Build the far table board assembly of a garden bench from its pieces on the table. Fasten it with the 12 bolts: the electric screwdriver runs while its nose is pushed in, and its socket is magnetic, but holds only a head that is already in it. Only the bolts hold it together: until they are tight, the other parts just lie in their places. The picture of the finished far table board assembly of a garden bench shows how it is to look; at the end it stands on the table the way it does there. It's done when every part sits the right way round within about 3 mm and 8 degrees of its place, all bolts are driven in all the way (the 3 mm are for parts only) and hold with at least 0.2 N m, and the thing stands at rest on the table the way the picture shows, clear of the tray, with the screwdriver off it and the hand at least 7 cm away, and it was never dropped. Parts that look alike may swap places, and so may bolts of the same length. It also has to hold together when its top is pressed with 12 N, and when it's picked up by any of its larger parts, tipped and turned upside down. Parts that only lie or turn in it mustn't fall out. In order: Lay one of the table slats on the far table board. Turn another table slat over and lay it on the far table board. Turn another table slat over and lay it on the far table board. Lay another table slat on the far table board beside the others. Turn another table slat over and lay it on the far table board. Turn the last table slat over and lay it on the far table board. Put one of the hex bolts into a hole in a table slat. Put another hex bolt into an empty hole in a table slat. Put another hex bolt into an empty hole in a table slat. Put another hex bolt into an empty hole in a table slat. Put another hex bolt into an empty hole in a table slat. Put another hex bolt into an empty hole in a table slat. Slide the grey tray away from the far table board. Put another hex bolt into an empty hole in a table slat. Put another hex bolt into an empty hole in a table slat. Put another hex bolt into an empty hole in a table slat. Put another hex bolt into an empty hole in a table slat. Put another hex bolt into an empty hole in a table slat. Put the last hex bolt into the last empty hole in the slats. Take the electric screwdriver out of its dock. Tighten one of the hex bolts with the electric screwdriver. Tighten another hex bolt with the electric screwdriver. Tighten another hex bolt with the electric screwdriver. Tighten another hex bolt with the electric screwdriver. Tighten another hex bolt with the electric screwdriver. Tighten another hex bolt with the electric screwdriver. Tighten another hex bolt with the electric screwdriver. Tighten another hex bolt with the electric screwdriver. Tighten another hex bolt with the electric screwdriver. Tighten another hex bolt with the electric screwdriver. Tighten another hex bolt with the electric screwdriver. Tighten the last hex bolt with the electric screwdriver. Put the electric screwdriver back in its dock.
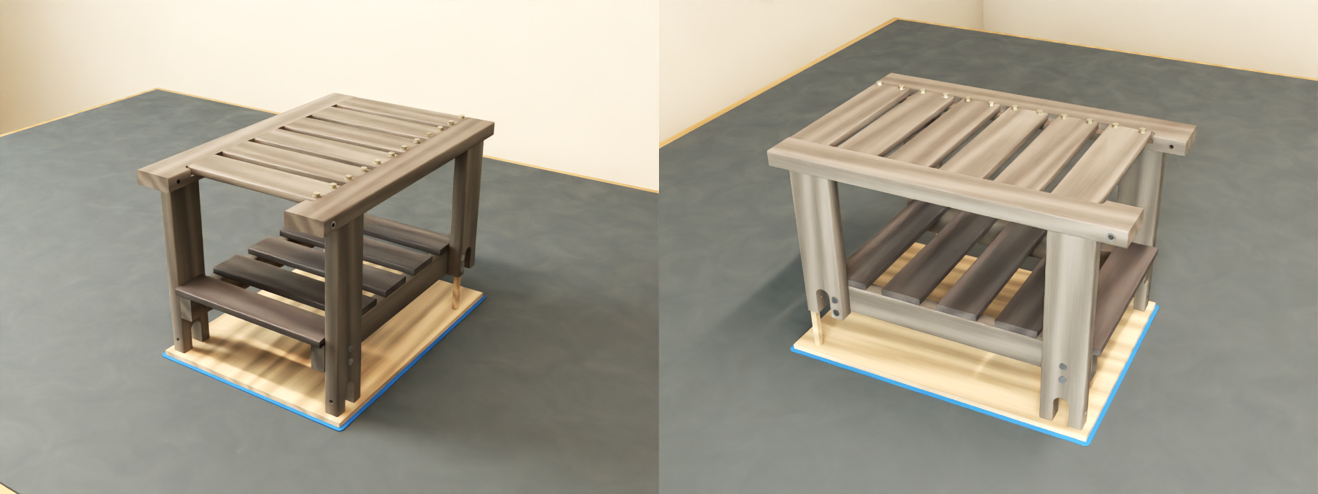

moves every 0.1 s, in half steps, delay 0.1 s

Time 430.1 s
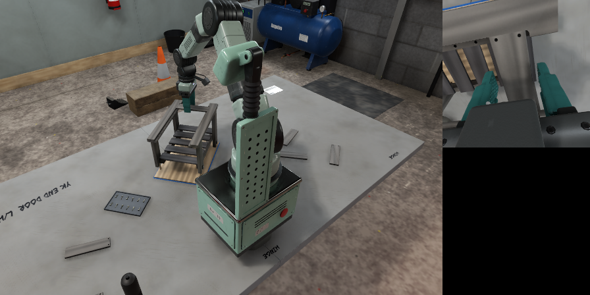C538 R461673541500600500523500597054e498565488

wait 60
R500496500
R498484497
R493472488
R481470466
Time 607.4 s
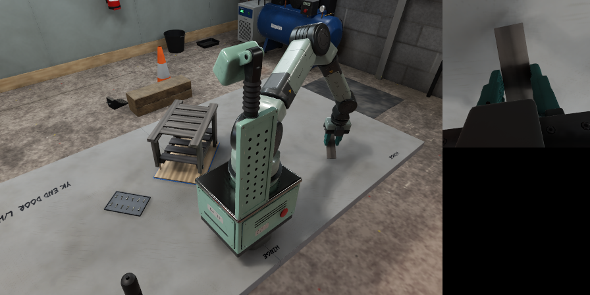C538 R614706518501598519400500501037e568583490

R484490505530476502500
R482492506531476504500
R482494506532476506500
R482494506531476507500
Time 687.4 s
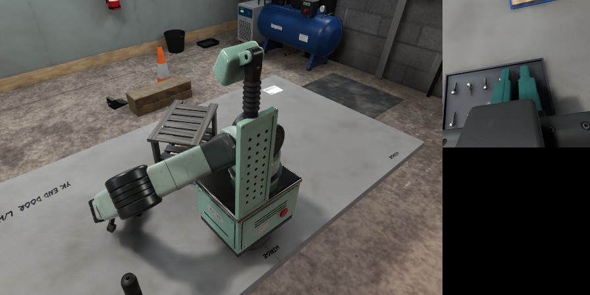C538 R414719452518562576597500477012e447625369

R500500500
hold
hold
hold
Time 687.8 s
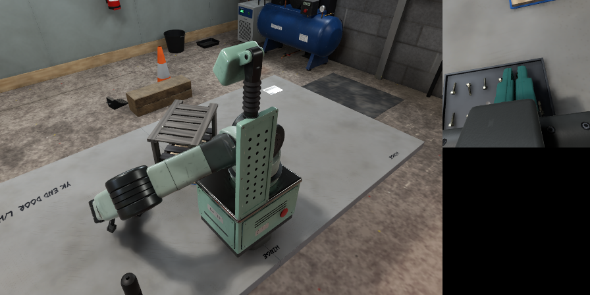C538 R414719452518562576597500477006e447625369

hold
hold
hold
hold
Re505508494
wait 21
R498492501
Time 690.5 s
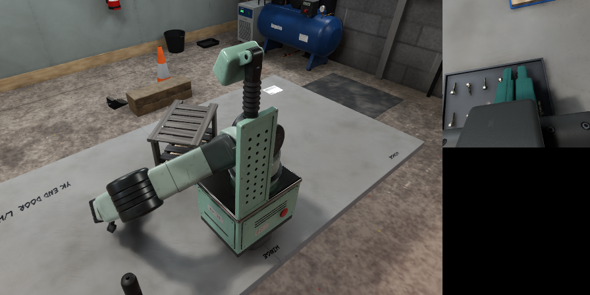C538 R414719452518562576597500477006e448626368

R500480503
R497460510498500501500
R498442517494500502500
R492428526487500503500
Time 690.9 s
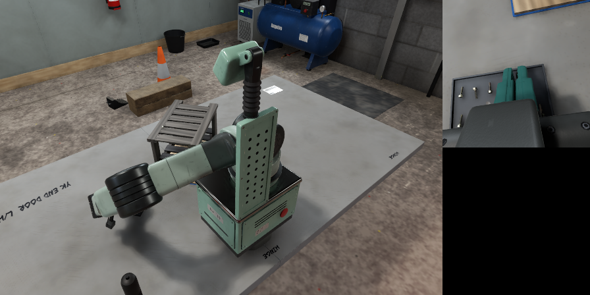C538 R414714453517563576597500477006e448622368

R487422535478500504500
R486426544471502508500
R486430551466502509500
R490436553463500508500
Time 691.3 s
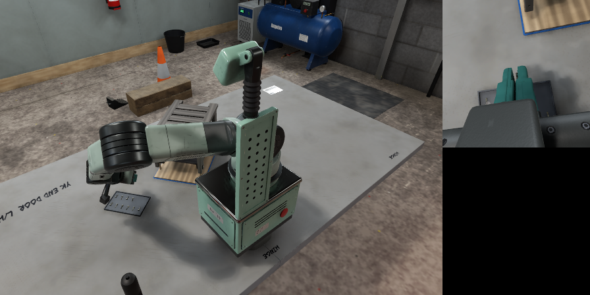C538 R411698461515576563597500477006e445601379

R494438555463500508500
R500438556462500509500
R505438559462500509500
R511440563462500509500
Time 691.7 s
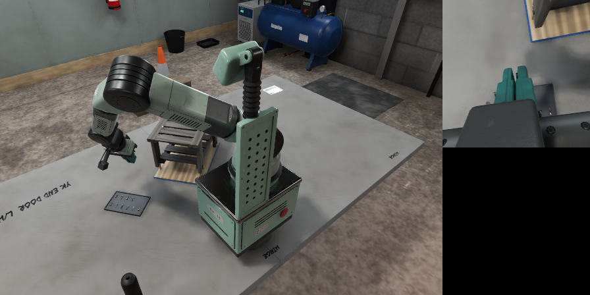C538 R411685472510591541597500477006e446577405

R512442564463500508500
R515446565463500508500
R521450562463500508500
R532454564462500509500
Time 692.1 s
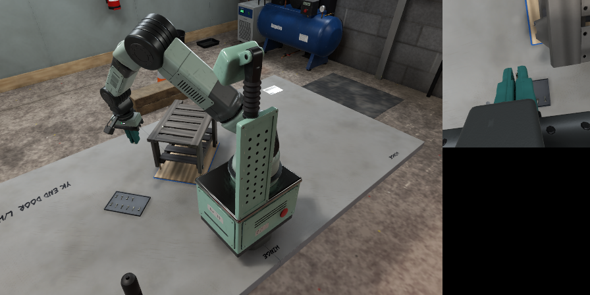C538 R413673485504599516597500477006e456563432

R536458563462500509500
R542464561463500508500
R550468558463500508500
R560474555465500507500
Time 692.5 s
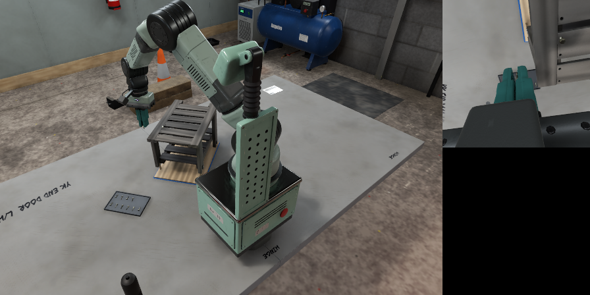C538 R421664498498599489597500477006e466559452

R565486551469500506500
R564498544478500504500
R558510536487502503500
R540516522
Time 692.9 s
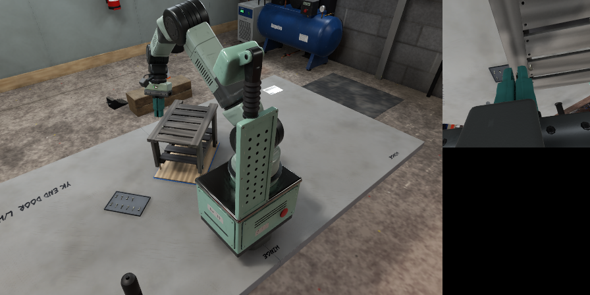C538 R435662508493595470597500477006e473561467

R524522512
R511518504
hold
hold
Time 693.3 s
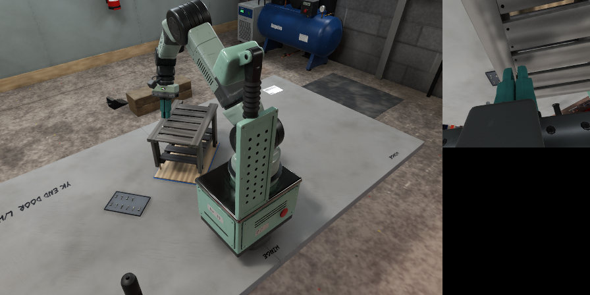C538 R439666511493595469597499477006e475563470

hold
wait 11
R500502497
R501504494
R498506491
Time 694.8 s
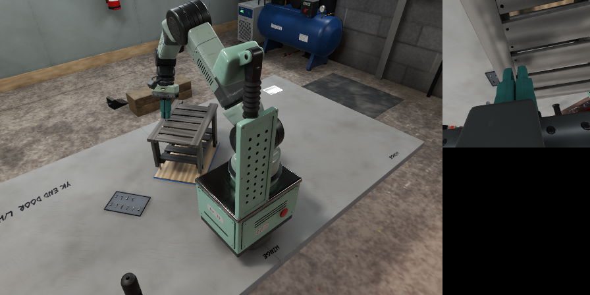C538 R439666510493595469597499477006e475563470

R498506491
R500508490
R500508490
R499508493
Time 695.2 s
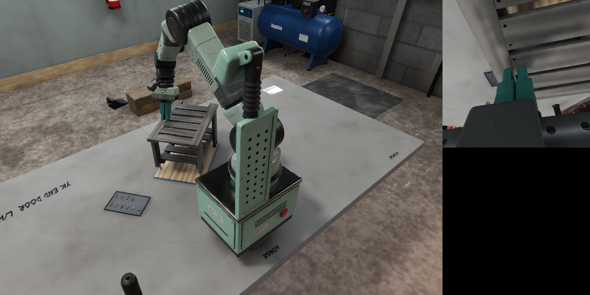C538 R439667508493595469597499477006e474563470

R500506497
R500506500
R500506500
R500506503
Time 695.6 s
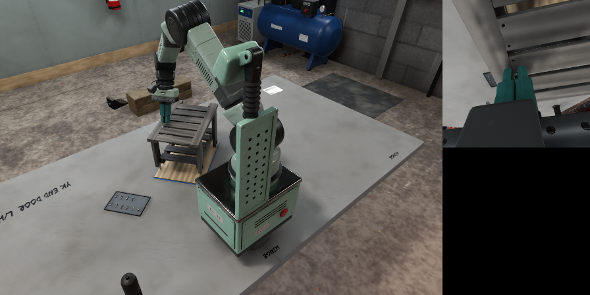C538 R439669508493595469597499477006e474563470

hold
hold
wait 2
Re508500507
hold
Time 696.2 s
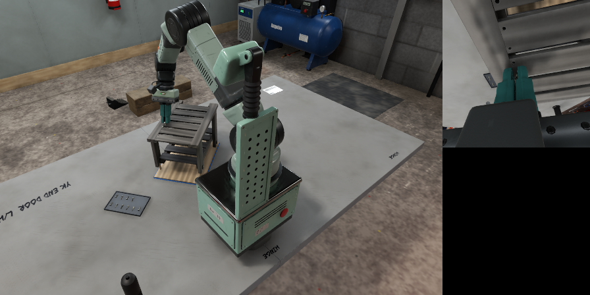C538 R439669508493595469597499477006e474563470

hold
hold
hold
hold
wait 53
